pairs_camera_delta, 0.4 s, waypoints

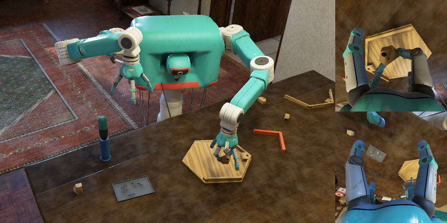R -135 -76 1378, -4 81 58, 99 -7 15, 126, tips 0 -73 123, 72 0 123, 0 72 123, -72 0 123. L 227 182 1465, -4 81 59, -82 31 -48, 34, tips 0 23 123, 75 0 122, 0 -24 122, -75 0 122. Base. Camera 1104, 4 -81 -58

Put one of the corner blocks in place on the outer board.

R: position x=+0 y=+0 z=+0 thumb thumb_x=+0 thumb_y=+0 thumb_z=+0 middle middle_x=+0 middle_y=+0 middle_z=+0 ring ring_x=+0 ring_y=+0 ring_z=+0 | L: position x=+49 y=+27 z=+25 grip=-14 thumb thumb_x=+0 thumb_y=-15 thumb_z=-7 index index_x=+0 index_y=+0 index_z=+0 middle middle_x=+0 middle_y=+23 middle_z=-11 ring ring_x=+0 ring_y=+0 ring_z=+0 | base forward=+0 left=+0 turn_left=+0.0
